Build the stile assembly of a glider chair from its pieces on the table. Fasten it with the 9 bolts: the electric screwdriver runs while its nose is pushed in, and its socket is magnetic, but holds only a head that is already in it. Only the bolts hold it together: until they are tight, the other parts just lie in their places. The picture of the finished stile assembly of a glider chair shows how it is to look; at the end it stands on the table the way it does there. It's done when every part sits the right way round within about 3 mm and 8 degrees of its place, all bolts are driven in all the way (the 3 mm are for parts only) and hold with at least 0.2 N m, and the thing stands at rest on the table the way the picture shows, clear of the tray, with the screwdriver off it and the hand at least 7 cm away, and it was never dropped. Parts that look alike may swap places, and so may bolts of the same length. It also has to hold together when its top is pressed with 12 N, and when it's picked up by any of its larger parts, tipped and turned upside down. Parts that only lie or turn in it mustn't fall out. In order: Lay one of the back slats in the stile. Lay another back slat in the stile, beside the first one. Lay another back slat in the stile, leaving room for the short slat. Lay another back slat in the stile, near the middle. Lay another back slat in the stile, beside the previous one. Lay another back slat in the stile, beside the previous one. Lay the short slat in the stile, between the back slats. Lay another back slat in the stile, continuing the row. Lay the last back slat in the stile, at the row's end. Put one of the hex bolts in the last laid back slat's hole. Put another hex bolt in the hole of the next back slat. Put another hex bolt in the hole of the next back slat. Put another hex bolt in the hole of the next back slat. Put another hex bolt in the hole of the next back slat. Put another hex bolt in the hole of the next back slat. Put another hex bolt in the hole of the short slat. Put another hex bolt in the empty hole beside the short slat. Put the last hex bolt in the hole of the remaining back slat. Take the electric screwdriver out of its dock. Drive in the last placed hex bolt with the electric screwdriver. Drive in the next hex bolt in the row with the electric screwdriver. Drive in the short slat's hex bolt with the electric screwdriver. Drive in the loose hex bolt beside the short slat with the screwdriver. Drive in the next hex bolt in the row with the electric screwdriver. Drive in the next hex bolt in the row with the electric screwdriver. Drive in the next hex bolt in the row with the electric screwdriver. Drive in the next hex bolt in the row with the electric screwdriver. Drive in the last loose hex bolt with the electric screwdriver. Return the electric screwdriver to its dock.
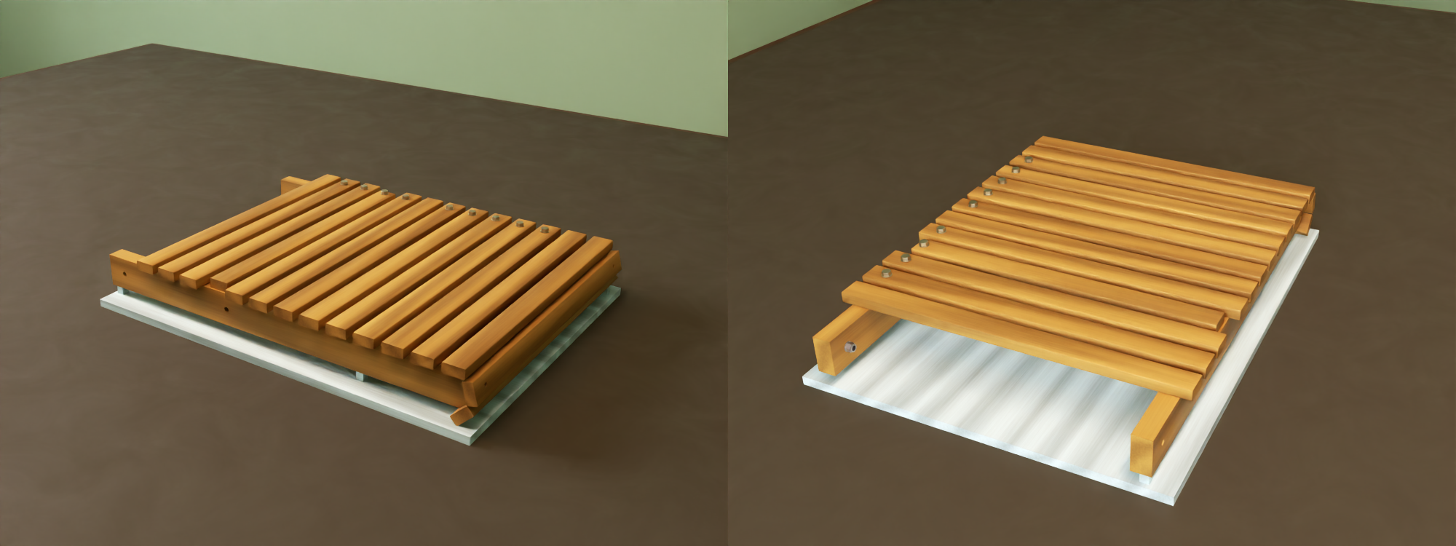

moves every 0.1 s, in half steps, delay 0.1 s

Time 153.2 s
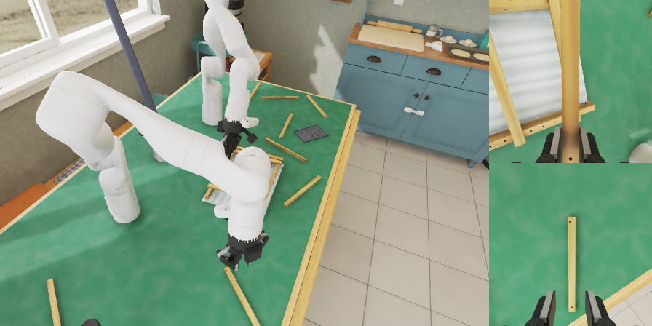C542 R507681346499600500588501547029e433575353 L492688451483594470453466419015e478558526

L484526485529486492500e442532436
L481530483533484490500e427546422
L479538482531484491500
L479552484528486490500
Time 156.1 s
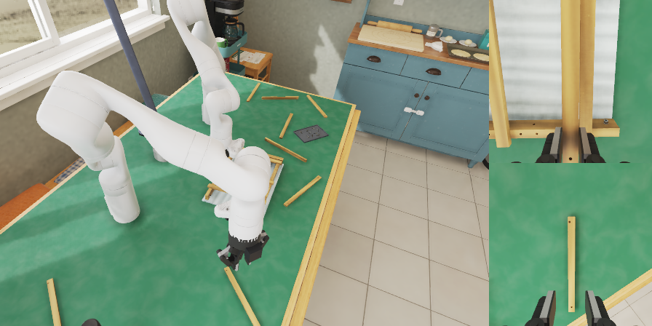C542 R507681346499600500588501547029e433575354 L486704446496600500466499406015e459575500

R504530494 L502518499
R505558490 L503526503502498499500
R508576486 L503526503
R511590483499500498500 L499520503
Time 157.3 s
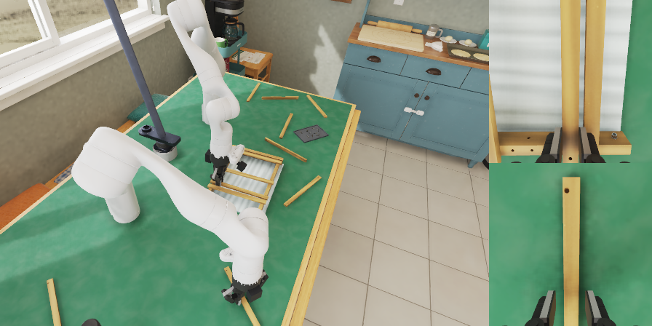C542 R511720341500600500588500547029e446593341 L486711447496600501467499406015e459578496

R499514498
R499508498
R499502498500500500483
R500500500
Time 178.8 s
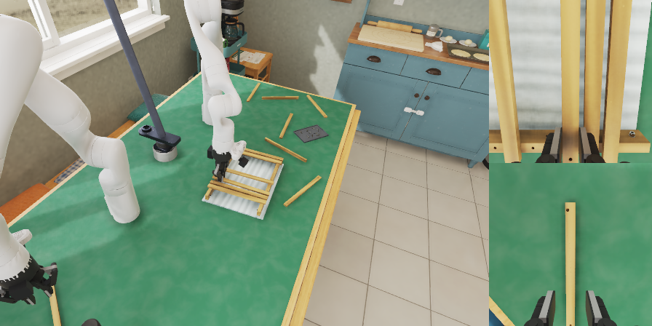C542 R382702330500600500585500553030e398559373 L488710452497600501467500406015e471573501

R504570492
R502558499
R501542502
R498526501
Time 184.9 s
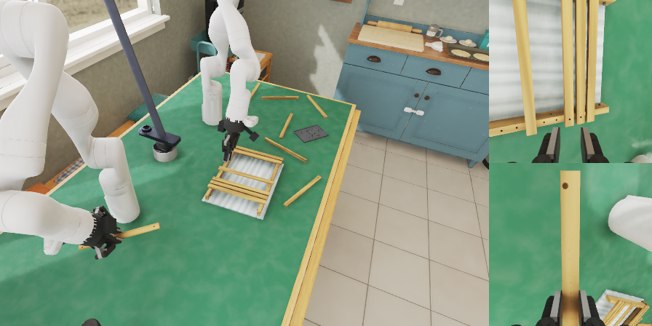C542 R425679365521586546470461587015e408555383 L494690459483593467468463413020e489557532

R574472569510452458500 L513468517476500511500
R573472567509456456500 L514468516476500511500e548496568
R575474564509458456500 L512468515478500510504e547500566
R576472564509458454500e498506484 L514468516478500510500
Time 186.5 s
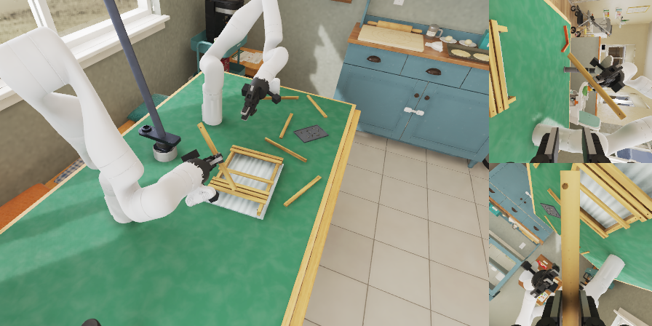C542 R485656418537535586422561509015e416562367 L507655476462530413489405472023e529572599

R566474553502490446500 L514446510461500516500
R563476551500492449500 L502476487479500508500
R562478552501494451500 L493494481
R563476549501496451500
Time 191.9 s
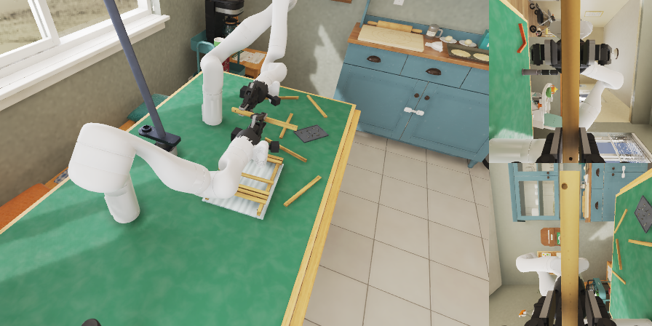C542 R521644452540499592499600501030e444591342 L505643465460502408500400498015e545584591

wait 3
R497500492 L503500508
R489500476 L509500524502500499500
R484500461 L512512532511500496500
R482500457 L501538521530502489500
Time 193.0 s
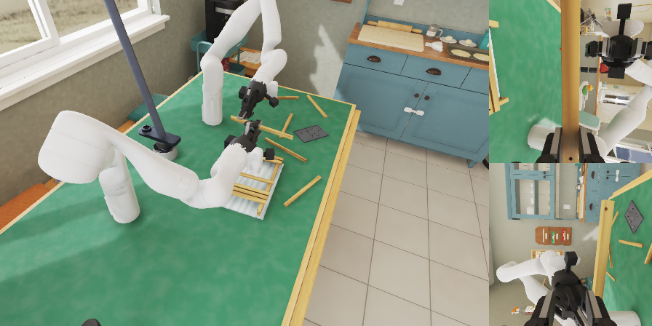C542 R516645441540506592502600493030e435586342 L504656469461535415489406467015e527568587

R472520446439492486500 L484550491541500483500
R471520445432486484494 L486546492537500484500e421462435
R472524442431482485494 L486540490533500486500e429470439
R474526439432478489500 L489534493529498487500
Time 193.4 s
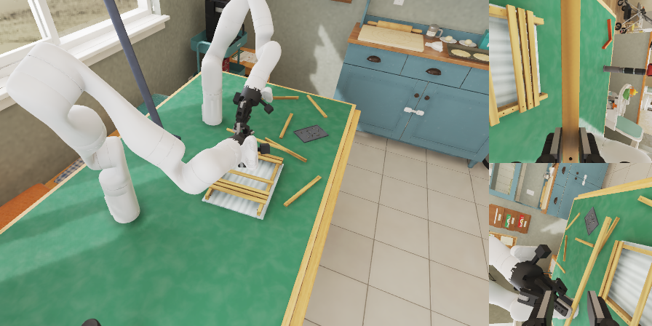C542 R511649430537540584514587452033e422567360 L501666467467561428480421442015e510557572

R473526438433474491504 L490532495527498488500e444482450
R472524440433470492500 L490532497528498490500
R472522440434468494500 L490530495526500490500e459492453
R470520441438466499500 L491530493526500489500
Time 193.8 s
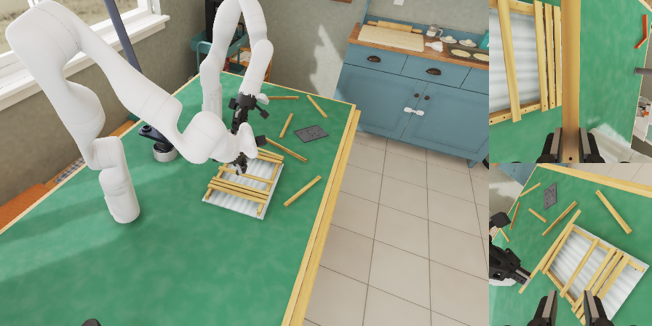C542 R505654417527573562532554422026e417556380 L499673466472576442475435428015e500553562

R472520440439464503500 L489528493526500489500e468496454
R472522440440460505500e511486558 L490530495524500489500e468498452
R472520440441458509503e515488558 L490530495524498489500
R469518443445460512503 L488532496526498490500e472504446
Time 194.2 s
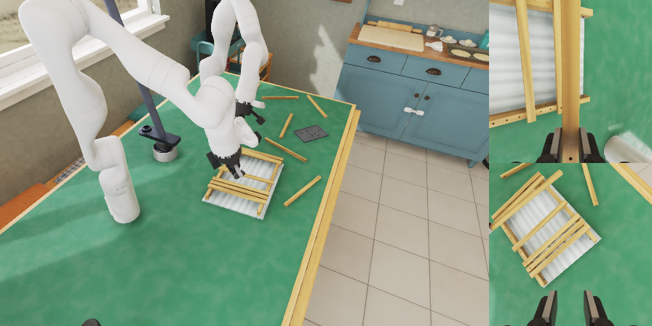C542 R500658406515592536550524417026e416553393 L497678465477586454471449419015e494553552

R473516450452464513503 L487532494527500488500
R480512463464472511496 L487534494527500488500e465510434
R489508476476480509500 L485538495529500487500
R494504489487490505500 L485542495533498486500e451522413
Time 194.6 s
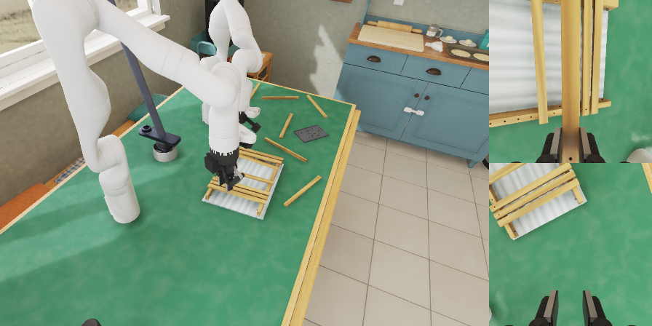C542 R494661394502600504570502428024e419552398 L494686463485595473468469410015e489554540

L485548495535498485500
L485558495533500486500
L487568494527500488500
L492562496517500494500
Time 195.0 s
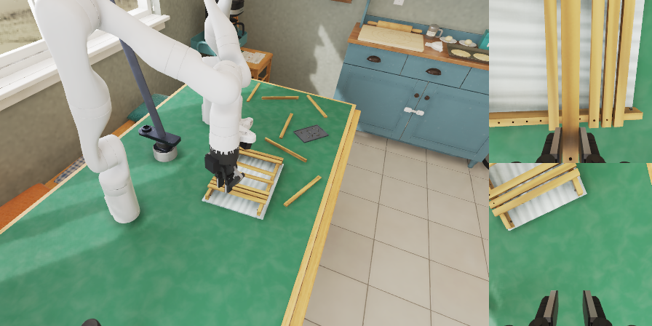C542 R493661393500600500572500430024e420552399 L492696462494600495467493406015e481560522

L497544499508500497500
L500522500
hold
hold
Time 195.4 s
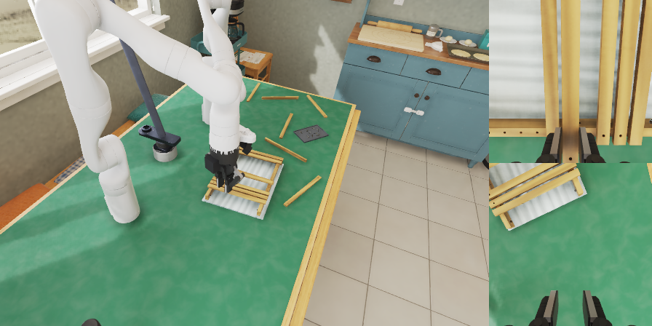C542 R493661393500600500572500430024e420552399 L491704462496600501467499406015e479566512

L500500500
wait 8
L500502500
L501514502
L503526501
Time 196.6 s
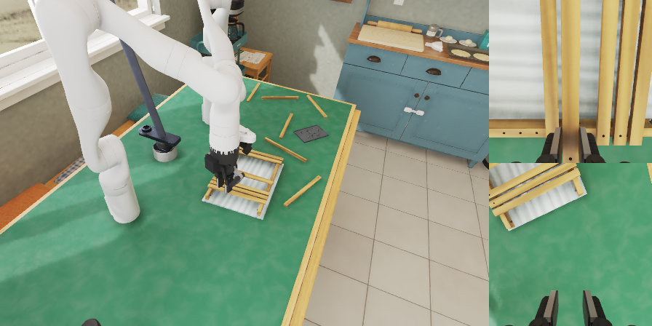C542 R493661393500600500572500430024e420552399 L491704462496600500467499406015e479566512

L503530501
L502522499
L501516502
L500510500
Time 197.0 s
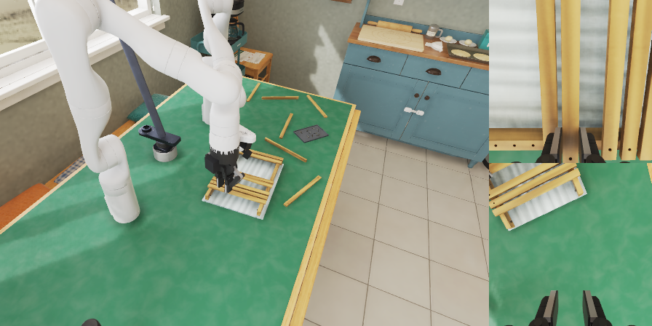C542 R493661393500600500572500430024e420552399 L491710462496600500467499406015e480568508

hold
L500502500
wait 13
L500500500500500500504
hold
hold
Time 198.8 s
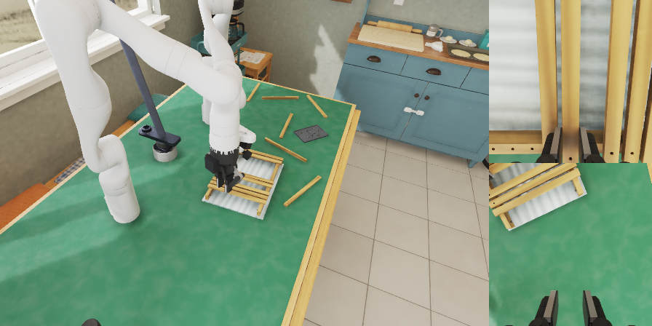C542 R493661393500600500572500430024e420552399 L491711462496600500467499406015e480569507

hold
hold
hold
L500494500
L500480500
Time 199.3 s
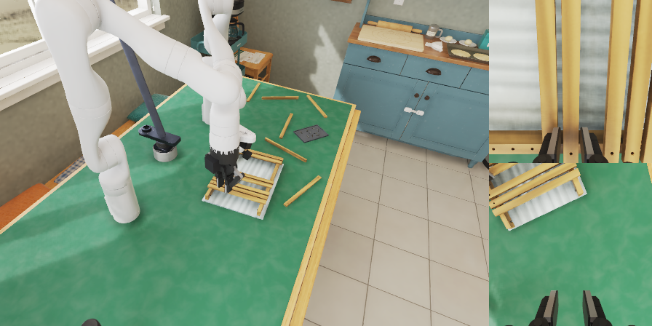C542 R493661393500600500572500430024e420552399 L491711462496600500467499406019e480569507

L499470498
L499468498
L511476500500496500500
L530482500500488500500
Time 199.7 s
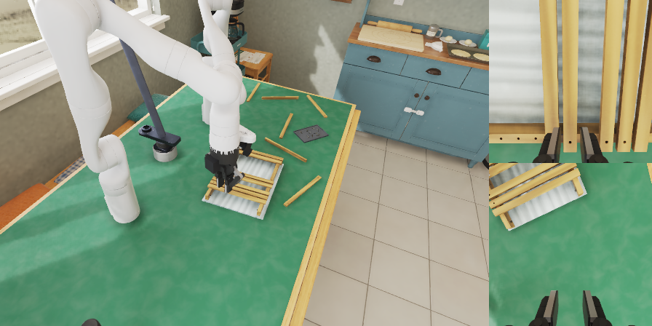C542 R493661393500600500572500430024e420552399 L491706462496600500467499406019e480566511

L556484496500480500505
L581478494502470499500
L598476494502464499503
L603474496502462499500
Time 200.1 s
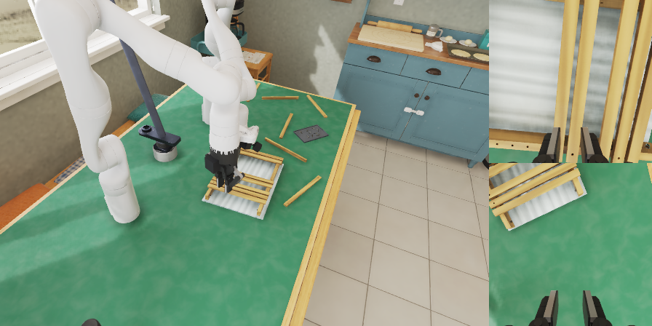C542 R493661393500600500572500430024e420552399 L499702461497600500477499403020e483566512

L603474496501460497500
L605472496501460497500
L604472492502460499503
L607468491500460500500
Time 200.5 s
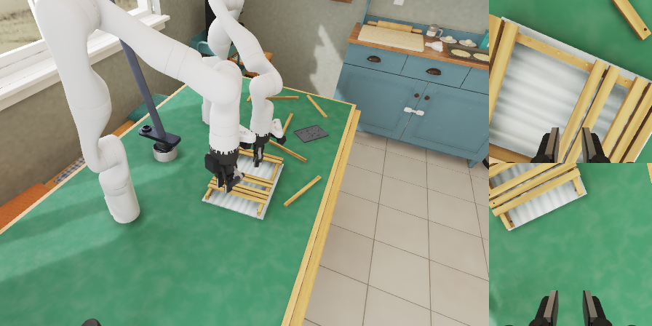C542 R493661393500600500572500430024e420552399 L523696460498600500509500400022e489568511

L605470491500460500504
L607468495501460497500
L605468496501462497500
L604470492499462498500
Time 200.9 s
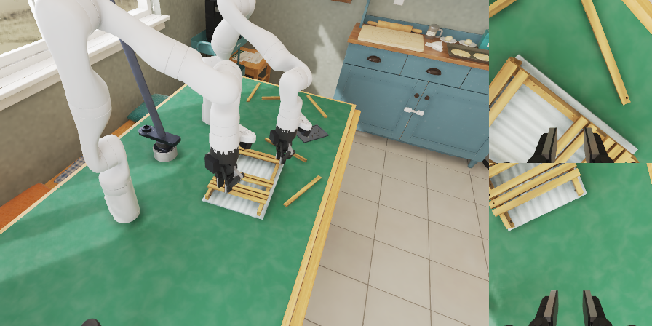C542 R493661393500600500572500430024e420552399 L546689459499600500538500408027e498572508

L602474493500462500503
L595476491500464500500
L581480494500468500500
L558488496500478500500
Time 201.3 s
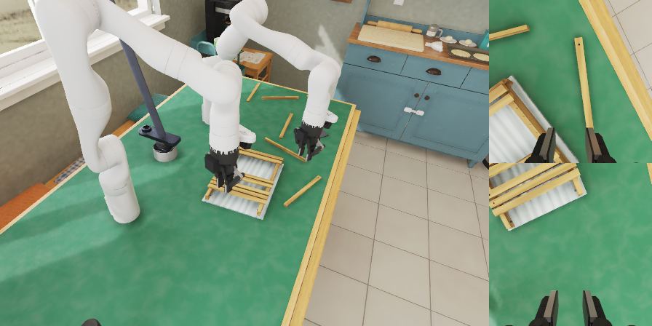C542 R493661393500600500572500430024e420552399 L567683457500600500562500421030e509580504

L533494497499488498500
L512498498499494498500
hold
hold
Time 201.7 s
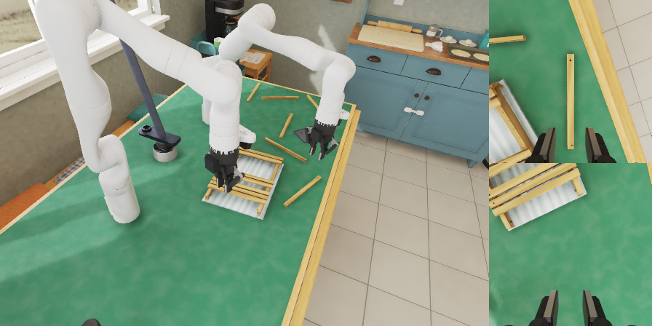C542 R493661393500600500572500430024e420552399 L575681456500600500570500429030e514584502

hold
hold
hold
L500500500
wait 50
L500504500
L497518497
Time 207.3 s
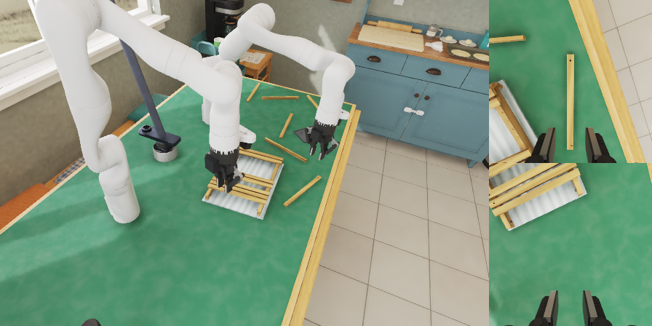C542 R493661393500600500572500430024e420552399 L575681456500600500571500429030e514584502

L493540492
L487566488
L486582486
L486592484
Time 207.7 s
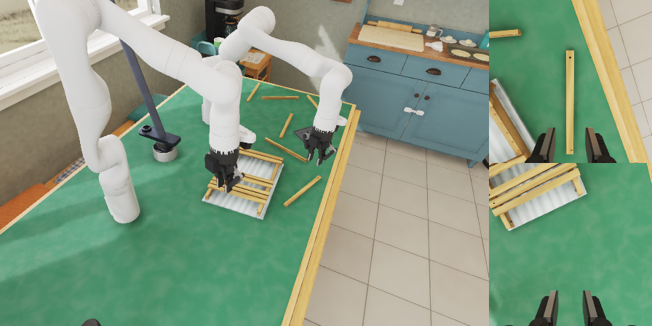C542 R493661393500600500572500430024e420552399 L574689455500600500571500429030e514586500

L484594485500502500500
L484588487
L490578491500500500500
L496564495
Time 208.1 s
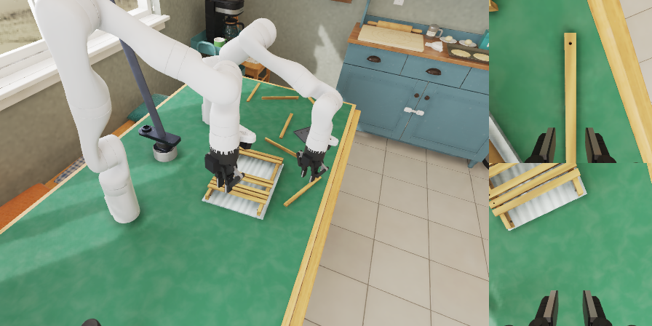C542 R493661393500600500572500430024e420552399 L571708452500600500570500428030e515593494

L499552498
L502536499
L500524500
L501516502
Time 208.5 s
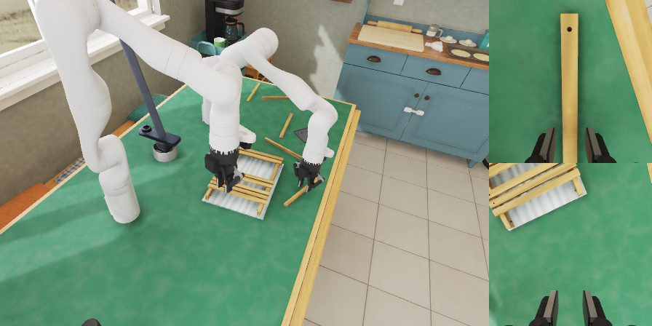C542 R493661393500600500572500430024e420552399 L570719451500600500570501429030e517599491

L500512500
hold
L500502500500500500482
L500498500
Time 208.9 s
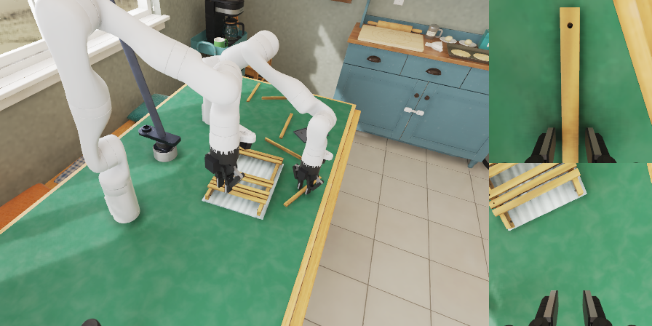C542 R493661393500600500572500430024e420552399 L570722451500600500570501429030e517600491

hold
hold
hold
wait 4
Le504498505
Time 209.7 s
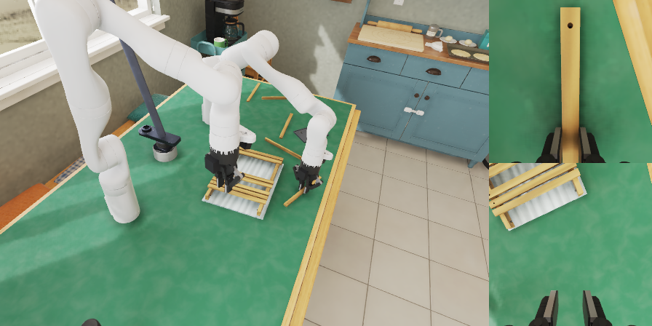C542 R493661393500600500572500430024e420552399 L570722451500600500570500429015e517600491

hold
hold
hold
hold
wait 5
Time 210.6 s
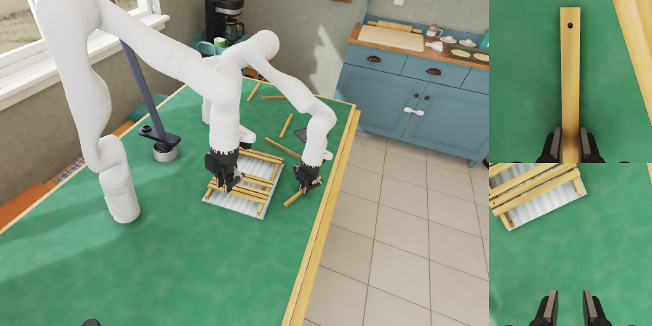C542 R493661393500600500572500430024e420552399 L570722451500600500570500429015e518600491

R501500502502498499500 L500498500
R507502512511496496500 L500482500
R511504526523494492500 L500460500
R518506538533492486500e485504471 L497428499491498503500
R523506547543490478500e481508449 L491408499480494509500
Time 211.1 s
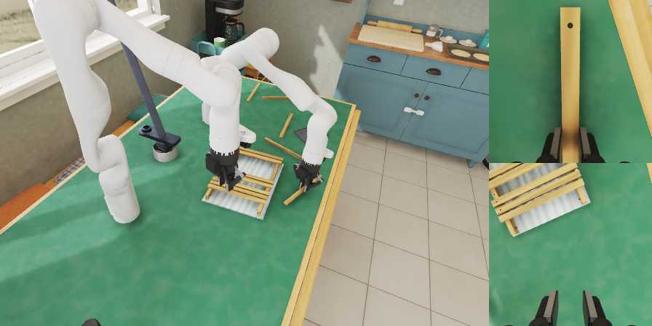C542 R495662396503600508574503432024e419552398 L570718451500600500570500429015e517598492

R524504549547490477500 L486396503466490517500
R524502549549490476500 L479394506455488523500
R527502550548490474500e490526414 L466400512448486527500
R524504549549490471500 L452404513445486531500
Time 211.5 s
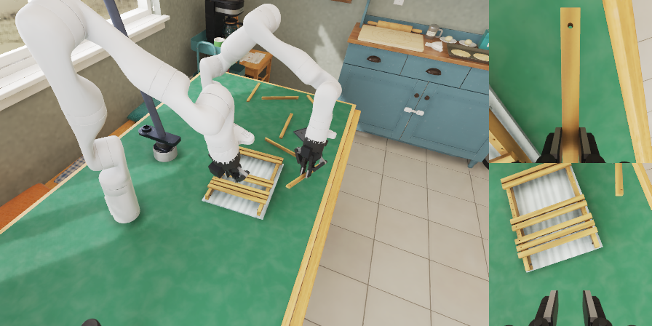C542 R500663406516591538580511441024e417554387 L567698452491597478575493434015e519582509

R525502551548492469500 L442410517446488533500
R525500551550492469500 L439414520446490533500
R526500552550492469500 L436416523447490534500
R526500552550494467500 L432416525447490536500
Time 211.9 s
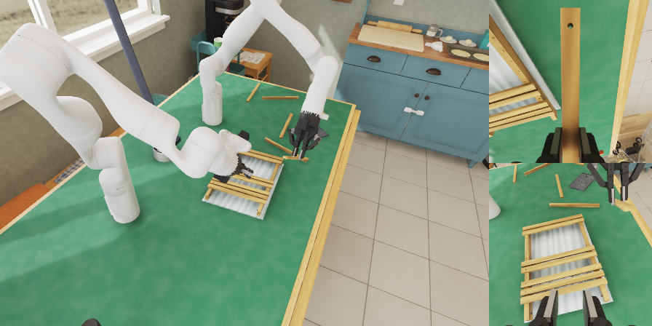C542 R505663417529568567586512450024e416564363 L556679455475579443582486445015e523569534

R524500553548496468500 L434416522449492536500
R522502547546496468500 L436422523453494534500
R521502546544496469500 L440428522455496534500
R523500547541498472500 L442430521455496534500
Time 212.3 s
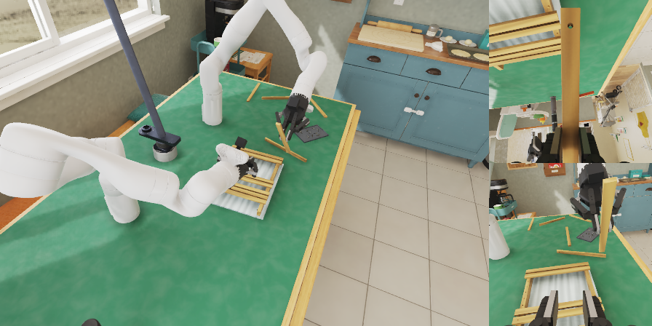C542 R510664428537535586590508458024e419593332 L542663460464547419589490455015e525566550

R525498551539500473500 L444430521455496534500
R523500547530500478500 L448436508458498530500
R520502542517500487500 L449444489465500526500
R513498529507500495500 L456462473477500519500
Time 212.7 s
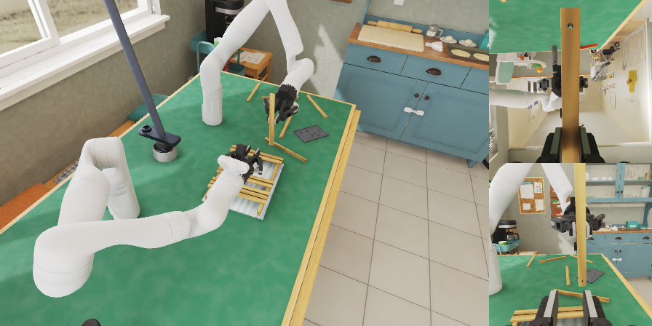C542 R516664437540504592592501460024e427633316 L530648464460513409591496460015e532569558

L471482468
L483496476
hold
L499502498
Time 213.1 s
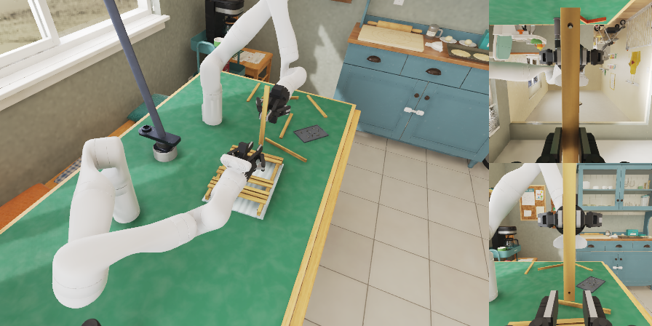C542 R517663441540500592592501460024e431639316 L523643458459500409591500459015e535571556

R500500500
hold
hold
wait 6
R505500513
